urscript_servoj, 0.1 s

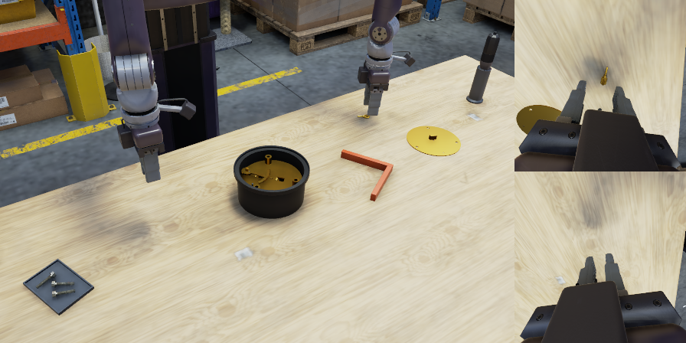R joints 19 53 27 86 1 14 77, 429 -311 900, -1 1 -100, -99 12 1, 19. L joints 31 69 25 86 -1 0 -150, 353 363 804, 0 0 -100, -86 51 0, 46. Torso joints 865. Base. Camera 1209 -545 1517, -67 42 -62, 53 85 0
servoj([0.3320, 0.9264, 0.4653, 1.5014, 0.0177, 0.2476, 1.3451]) # right
rq_move(205) # right
servoj([0.5366, 1.2104, 0.4300, 1.4989, -0.0167, 0.0085, -2.6223]) # left
rq_move(131) # left
set_torso([0.865])
set_base([0.000, 0.000, 0.0000])

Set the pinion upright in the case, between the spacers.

servoj([0.3318, 0.9265, 0.4651, 1.5013, 0.0161, 0.2482, 1.3468]) # right
servoj([0.5372, 1.2138, 0.4355, 1.4909, -0.0270, 0.0049, -2.6132]) # left
